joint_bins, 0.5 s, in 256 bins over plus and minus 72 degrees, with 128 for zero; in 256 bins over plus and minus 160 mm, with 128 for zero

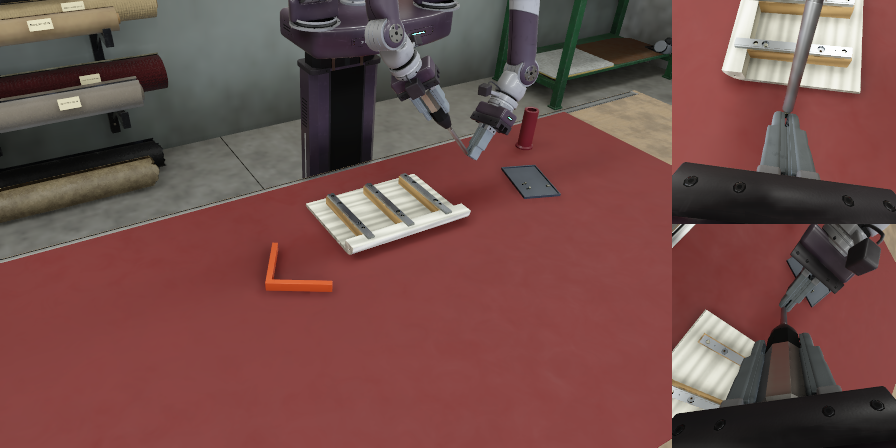R joints 2 31 20 111 77 37 -35, 437 -72 988, 14 58 -80, 58 60 54, 33. L joints -2 47 39 82 89 38 3, 459 39 859, 13 -62 -77, -99 0 -17, 2. Torso joints 781. Base. Camera 1409 -864 1543, -71 39 -58, 48 88 1

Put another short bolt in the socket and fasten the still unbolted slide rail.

128 131 123 131 128 128 164 0 128 128 128 128 128 128 128 9 128 128 128 128
